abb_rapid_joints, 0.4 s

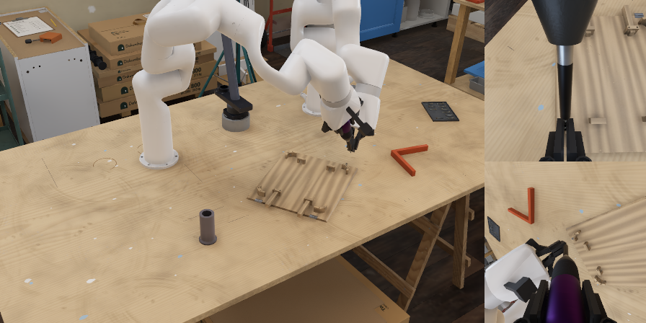R joints 3 24 28 92 26 70 16, 518 28 243, -29 51 -81, -4 -85 -52, 35. L joints 35 -3 -10 148 75 19 -104, 456 135 112, 28 -49 -82, -87 -50 0, 2. Camera 1516 -924 983, -71 45 -54, 53 85 0
T_ROB_R: MoveAbsJ [2.7,24.3,27.7,91.7,26.4,69.8,15.8], vmax, fine, tool0;
T_ROB_R: g_MoveTo 34.9;
T_ROB_L: MoveAbsJ [35.1,-2.7,-10.3,148.0,74.9,19.5,-104.3], vmax, fine, tool0;
T_ROB_L: g_MoveTo 2.1;

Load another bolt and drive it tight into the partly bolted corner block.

T_ROB_R: MoveAbsJ [4.9,23.8,25.0,91.9,27.6,69.9,34.5], vmax, fine, tool0;
T_ROB_R: g_MoveTo 0.5;
T_ROB_L: MoveAbsJ [35.1,-2.9,-10.3,148.0,75.2,19.6,-104.6], vmax, fine, tool0;
T_ROB_L: g_MoveTo 1.0;
